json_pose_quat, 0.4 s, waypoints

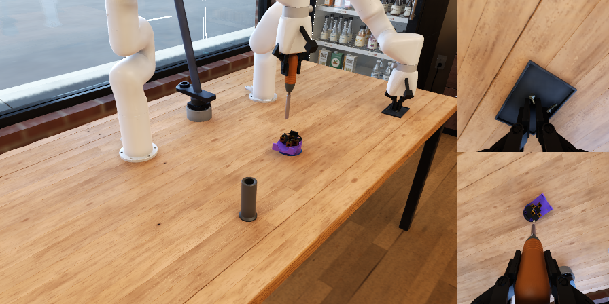R 380 46 282, 1 0 -100, -38 -92 0, 34. L 543 596 28, 0 1 -100, -81 -59 -1, 8. Camera 1011 -902 645, -59 62 -51, 73 69 0
{"right": {"position": [0.380, 0.046, 0.282], "rotation": [0.001, -0.981, 0.194, -0.006], "gripper": 0.034}, "left": {"position": [0.543, 0.596, 0.028], "rotation": [0.003, -0.892, 0.453, 0.000], "gripper": 0.008}}

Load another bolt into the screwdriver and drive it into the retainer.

{"right": {"position": [0.380, 0.046, 0.283], "rotation": [-0.001, -0.981, 0.194, -0.009], "gripper": 0.000}, "left": {"rotation": [0.000, -0.893, 0.450, 0.001], "gripper": 0.000}}
